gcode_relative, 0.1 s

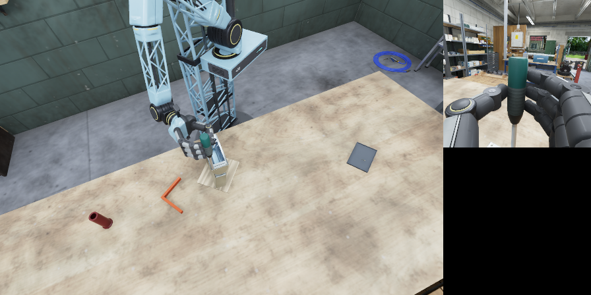R 406 -565 360, 99 -15 6, -15 -99 0, 25, tips 0 -26 175, 30 23 178, 0 23 177, -30 22 178. Base. Camera 770 -830 970, -42 39 -82, 78 62 -10

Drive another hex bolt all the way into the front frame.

G91 G1 X0.0 Y0.4 Z-0.5 A0.0 B0.0 C0.0 S10.1
